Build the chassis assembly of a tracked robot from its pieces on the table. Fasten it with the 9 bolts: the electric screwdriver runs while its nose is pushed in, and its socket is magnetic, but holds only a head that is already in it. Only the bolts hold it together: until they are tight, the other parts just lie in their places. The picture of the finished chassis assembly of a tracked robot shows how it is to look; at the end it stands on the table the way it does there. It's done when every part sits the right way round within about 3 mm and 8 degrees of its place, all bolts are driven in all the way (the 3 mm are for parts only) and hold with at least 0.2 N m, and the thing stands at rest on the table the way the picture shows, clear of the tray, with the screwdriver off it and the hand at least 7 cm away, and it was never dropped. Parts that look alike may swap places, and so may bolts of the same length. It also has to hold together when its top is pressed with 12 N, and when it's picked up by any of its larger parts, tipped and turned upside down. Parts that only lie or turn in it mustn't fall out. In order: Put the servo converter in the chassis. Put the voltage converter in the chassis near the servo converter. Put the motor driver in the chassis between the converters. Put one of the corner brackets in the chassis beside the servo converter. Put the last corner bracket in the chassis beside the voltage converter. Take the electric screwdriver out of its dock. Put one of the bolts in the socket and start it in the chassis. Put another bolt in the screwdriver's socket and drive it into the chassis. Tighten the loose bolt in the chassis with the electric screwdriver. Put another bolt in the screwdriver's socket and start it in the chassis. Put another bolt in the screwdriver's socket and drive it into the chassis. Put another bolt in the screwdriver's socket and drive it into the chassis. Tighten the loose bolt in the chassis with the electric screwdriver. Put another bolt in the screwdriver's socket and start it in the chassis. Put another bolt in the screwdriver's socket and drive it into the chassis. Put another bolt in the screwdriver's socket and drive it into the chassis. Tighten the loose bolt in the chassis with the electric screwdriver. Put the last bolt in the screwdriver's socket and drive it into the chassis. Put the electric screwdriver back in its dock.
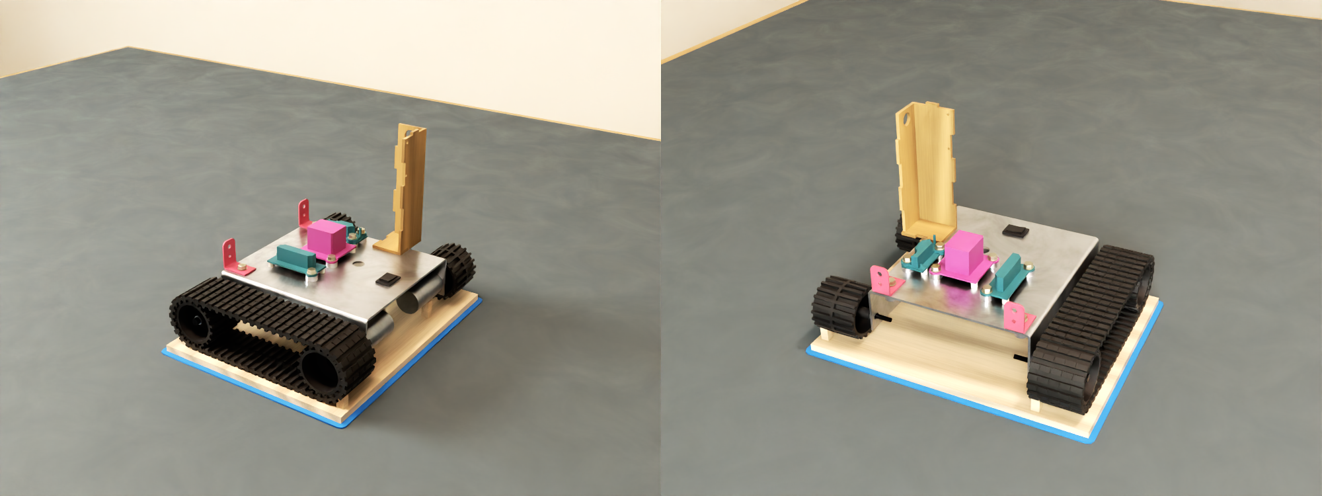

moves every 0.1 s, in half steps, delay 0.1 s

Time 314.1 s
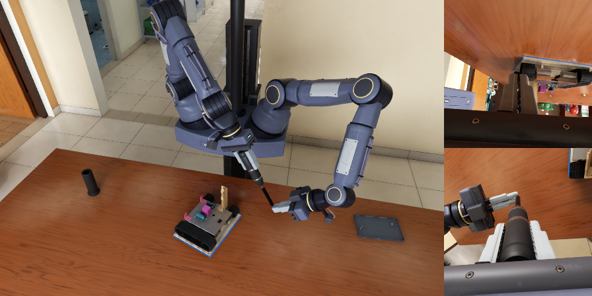C539 R520674436546587480437548561032e459575500 L540713427428561533458500409002e605618454

R499498502522544488500
R500498502516534492500 L497496503
R500498502511524495500
R500500502505512497500
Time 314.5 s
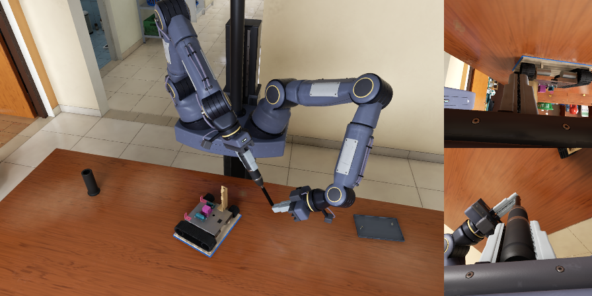C539 R520674436545587479458541581032e462575502 L540712427428561533458500409001e605618454

hold
L497494503
hold
hold
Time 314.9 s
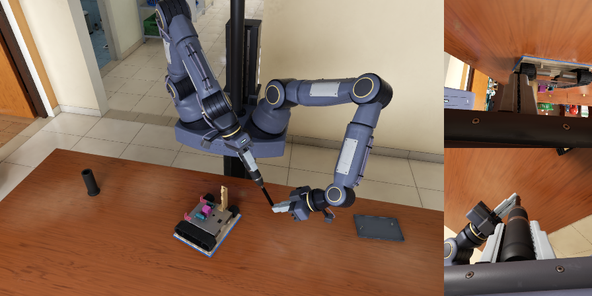C539 R520674436546586479460541582032e462575501 L540712427428561533458500409001e605617454

hold
hold
hold
hold
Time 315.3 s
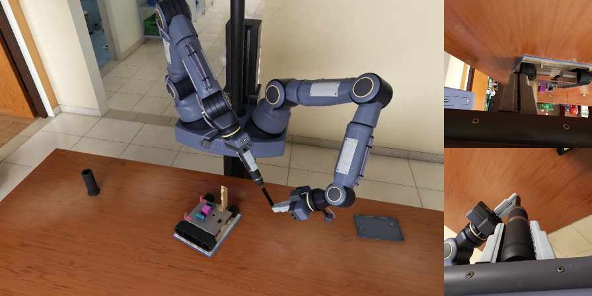C539 R520674436546586479460541582032e462575502 L540712427428561533458500409001e605617454

hold
hold
R500498502498496500500 L499498502
R499498502494490501500
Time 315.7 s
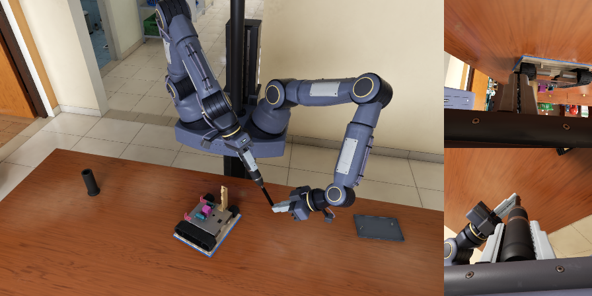C539 R520674436546586479460541582032e462575501 L540712427428561533458500409002e605618454

R499498502487478505500
R499496502481464507500
R499496502476456510500
R499496502474452511500
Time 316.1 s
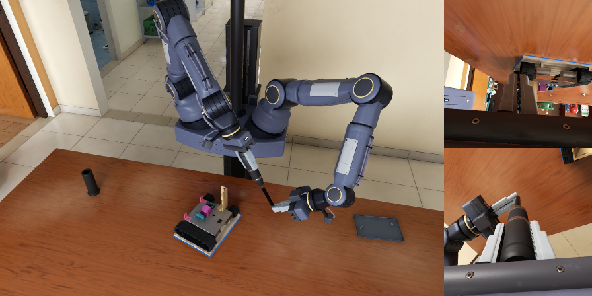C539 R520674436546587479441547566032e459575500 L540712427428560533458500409002e605618454

R499496502474452511500 L500500502
R499496502476452510500
R499496502474452511500
R499496502474452511500
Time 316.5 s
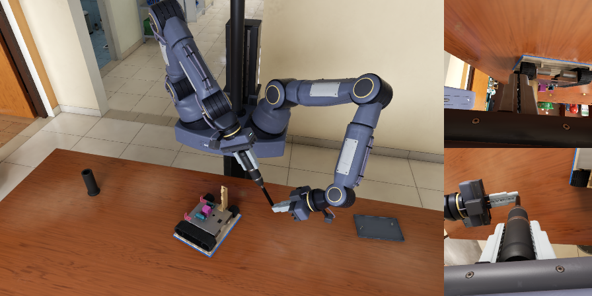C539 R520674436546587479419550532032e456576499 L540712427427560533458500409002e606618454

R497496503474454511500
R497498503476456510500
R499498504478458510500
R499498502480460509500
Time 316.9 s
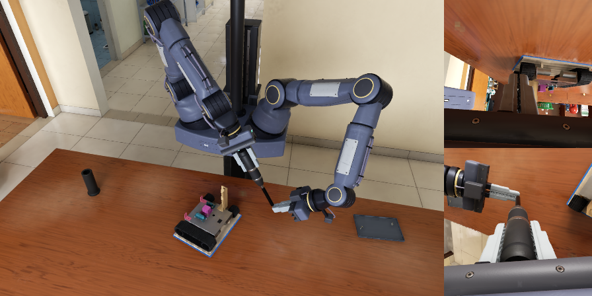C539 R520674436546587479411546495032e453577497 L540712427428560533458500409002e606618454

R499498502483468506500 L499496502
R497498503489478505500
R499496502492488502500 L497496503
hold
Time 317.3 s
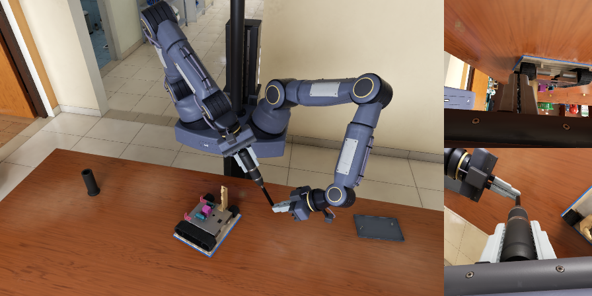C539 R520674436546587479412541475032e451577496 L540712427428561533458500409002e606618454

hold
hold
R499498502
hold
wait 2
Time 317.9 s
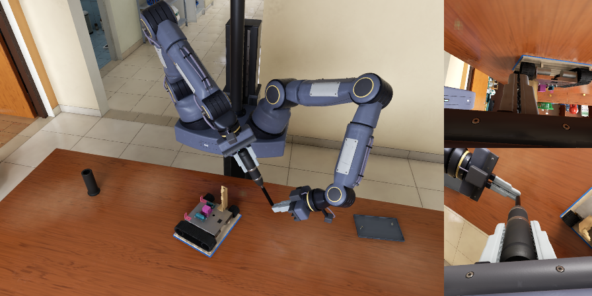C539 R520674436546587479412540475032e451577497 L540712427428561533458500409002e605618454

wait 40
L499498502
L500500502
L500502502
L502504501
hold
hold
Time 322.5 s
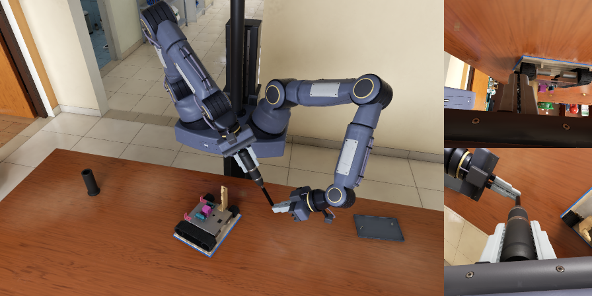C539 R520674436546586479412541475032e451577496 L540713427428560533458500409002e606618453

hold
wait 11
L500498500
L498496500
hold
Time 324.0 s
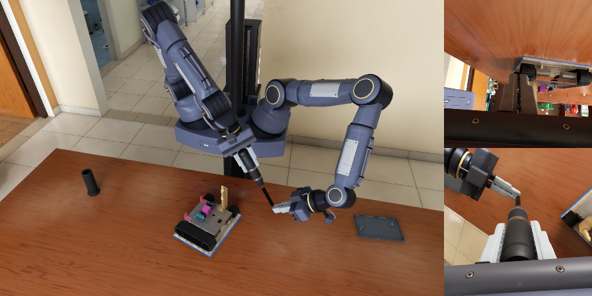C539 R520674436546586479412541475032e451577497 L540713427428560533458500409002e606618453

L497494503
R499496502502504500500
R499496502507514496500
R499496502513526493500
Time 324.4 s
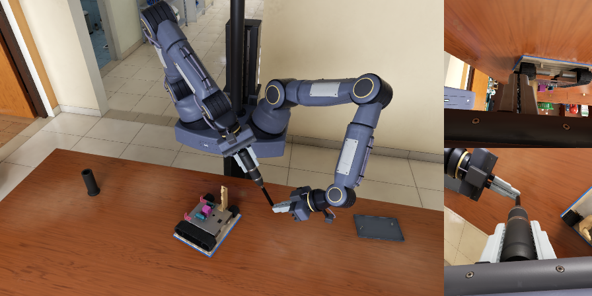C539 R520674436546587479411542480032e452577497 L540712427428560533458500409002e606618454

R499498502518538489500 L499498504
R499496502524546488500
R499496502528550487500
R499496502528554487500 L496498501
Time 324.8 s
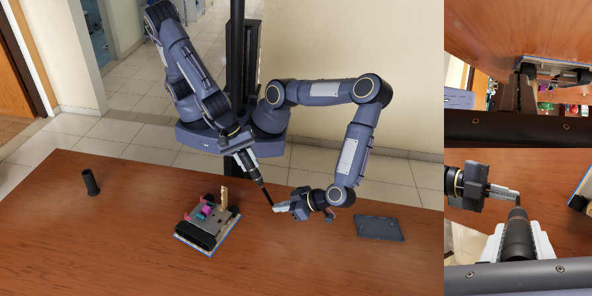C539 R520674436546586479414549515032e454576498 L540712427428560533458500409002e606618454

R499498502528552487500
R499498502528554487500 L499496502
R499498502528554487500
R499496502528552487500
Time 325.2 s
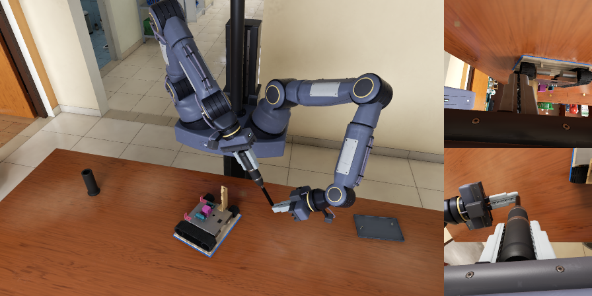C539 R520674436546586479433549555032e458575500 L540712427428561533458500409002e606618454

R499498502526550487500
R499498502520542491500
R499498502516532492500 L497496503
R499498502511520495500
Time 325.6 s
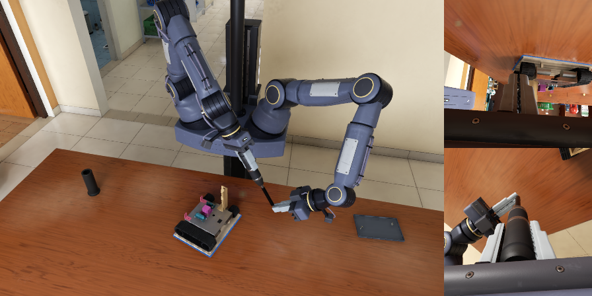C539 R520674436546586479457542580032e461575501 L540712427428561533458500409002e606617454

hold
R500498502500502500500
hold
hold
hold
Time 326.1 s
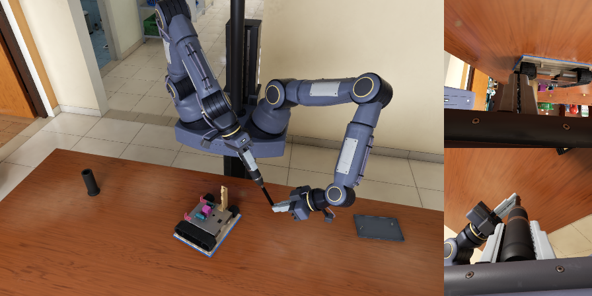C539 R520674436546586479460541582032e461575502 L540712427428561533458500409002e605617454

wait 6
R499498502496496501500
R499496502492488502500 L499498502
R499496502487476505500
R498496500482464509500
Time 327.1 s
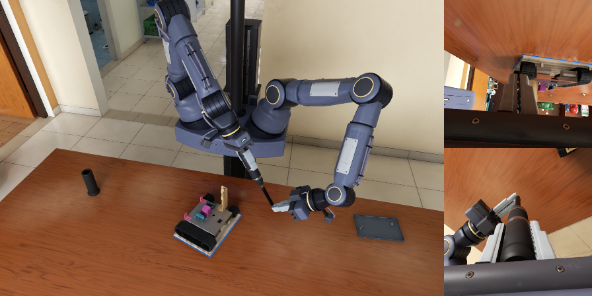C539 R520674436546586479452544576032e460575501 L540712427428560533458500409002e606618454

R499498502476456510500 L500498502
R499498502474454511500
R497498503474452511500
R499496502474452513500
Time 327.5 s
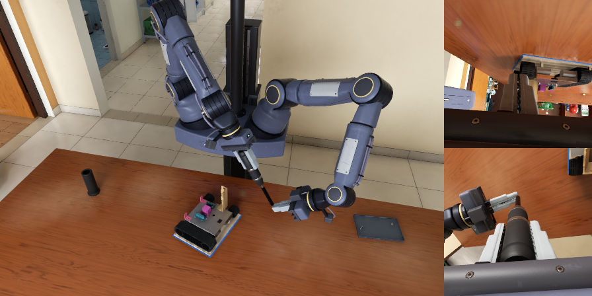C539 R520674436546586479428550548032e457575500 L540712427428560533458500409002e606617454

R499498502474452511500
R499498502474454511500
R497498503476454510500
R497496503476454512500
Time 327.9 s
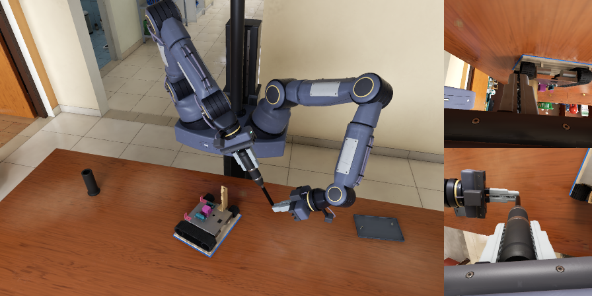C539 R520674436546586479413549511032e454576498 L540712427428560533458500409002e606617454

R499498502478458510500
R499498502478462510500
R499498502483472506500 L497496503
R499498502489480505500
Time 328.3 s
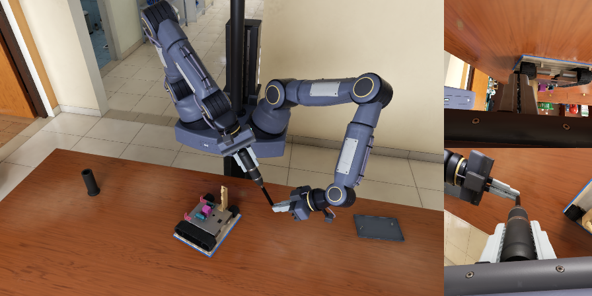C539 R520674436545587479411542481032e451577497 L540712427428561533458500409002e606617454

R499498502494488501500
hold
hold
hold
hold
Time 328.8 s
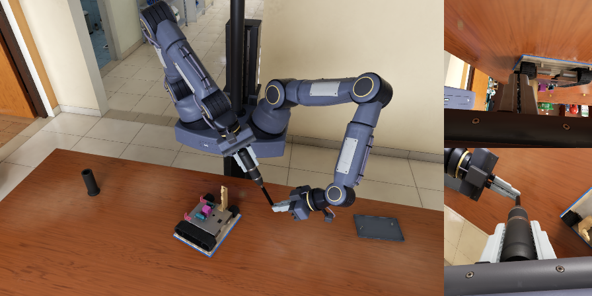C539 R520674436546587479412540475032e451577497 L540712427428561533458500409002e605617454

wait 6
L499498502
L500500500
L504506499
L508514498
L512520497
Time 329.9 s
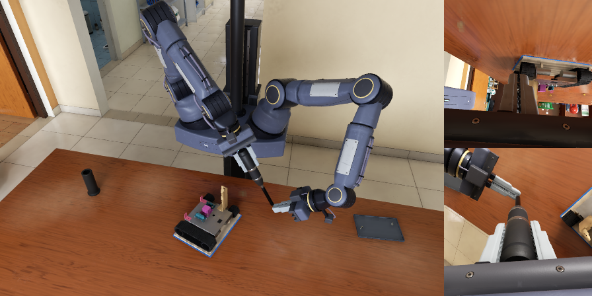C539 R520674436546587480412541475032e451578496 L541713427428560533458500409002e606619453

L512522497
L512524497
L510522498
L508514498
